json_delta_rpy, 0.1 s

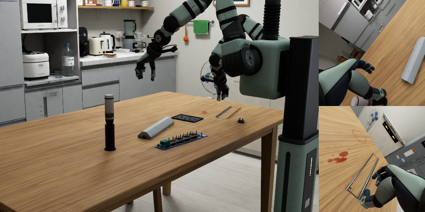R 450 -297 856, 0 3 -100, 16 -99 -3, 21, tips 13 16 90, 14 63 91, 5 36 62, -8 34 55. L 464 291 1051, 0 0 -100, -100 -1 0, 55, tips 13 -6 104, 20 -73 105, 6 -73 105, -9 -34 55. Base. Camera -701 1573 1326, 63 -74 -23, -76 -65 1

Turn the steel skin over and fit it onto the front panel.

{"right": {"position": {"x": 1.4, "y": 0.0, "z": -0.8}, "grip": 0.25}, "left": {"position": {"x": 1.8, "y": 0.0, "z": -0.8}, "grip": 0.68}, "base": {"forward": 13.8, "left": 2.4, "turn_left": 0.0}}
